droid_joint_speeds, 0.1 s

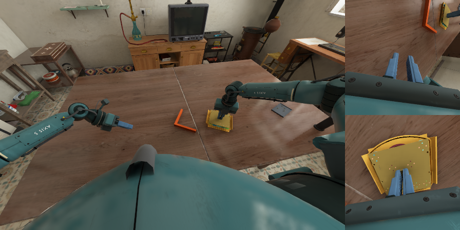R joints 80 58 -110 84 -94 61 58, 468 -380 34, 1 -1 -100, -50 -87 1, 5. L joints 51 50 -70 92 -73 56 -7, 460 137 94, 0 -71 -71, -50 -61 61, 20. Torso joints 414. Base. Camera 104 -15 576, 62 -12 -77, -20 -98 0

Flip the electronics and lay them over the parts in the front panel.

[-0.01, 0.01, -0.01, 0.02, -0.03, -0.02, -0.03, 1.00, 0.00, 0.00, 0.00, 0.00, 0.00, 0.00, 0.00, 0.82, 0.000, 0.000, 0.000, 0.00]
